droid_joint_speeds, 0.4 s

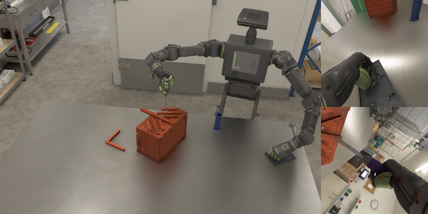R joints 95 51 -72 52 -46 58 35, 700 -343 1164, 96 15 -22, -19 96 -18, 0, tips 35 62 103, 19 35 71, 5 34 70, -9 31 66, -21 38 54. L joints 49 44 -50 61 103 -68 -49, 532 274 760, -20 -21 -96, -61 79 -5, 0, tips 16 -42 105, 20 -51 107, 6 -45 63, -10 -43 56, -22 -42 51. Torso joints 368. Base. Camera 1996 96 2090, -76 -27 -60, -34 94 1

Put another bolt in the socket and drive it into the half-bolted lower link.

[-0.04, 0.08, -0.02, 0.41, -0.03, -0.20, 0.21, 1.00, 0.000, 0.000, 0.000, 0.000, 0.000, 0.000, -0.002, 0.000, 0.003, 0.000, 0.000, 0.000, 0.000, 0.000, 0.000, 0.02, 0.03, 0.01, 0.07, 0.00, -0.02, 0.06, 1.00, 0.000, 0.000, 0.000, 0.000, 0.000, 0.000, 0.000, 0.000, 0.000, 0.000, 0.000, 0.000, 0.000, 0.000, 0.000, 0.000, 0.000, 0.000, 0.000]
